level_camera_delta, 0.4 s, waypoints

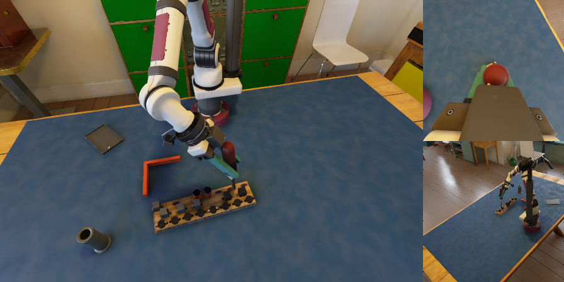R 44 418 265, 59 80 -8, -22 7 -97, 31. Camera 614, -2 77 64, 100 3 0

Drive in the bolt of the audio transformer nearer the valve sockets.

R515520509495493514469
